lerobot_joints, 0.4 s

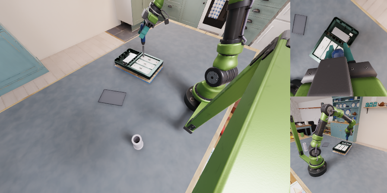R joints 26 19 13 95 14 64 -100, 483 -28 216, 36 41 -84, 79 -61 4, 31. Camera 27 448 533, 36 -41 -84, -75 -67 0
{"j1.pos": 26.1, "j2.pos": 19.4, "j3.pos": 12.7, "j4.pos": 95.0, "j5.pos": 13.5, "j6.pos": 63.8, "j7.pos": -100.4, "grip.pos": 33}

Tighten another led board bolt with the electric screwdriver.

{"j1.pos": 26.3, "j2.pos": 20.1, "j3.pos": 12.9, "j4.pos": 94.8, "j5.pos": 14.0, "j6.pos": 63.6, "j7.pos": -100.7, "grip.pos": 0}
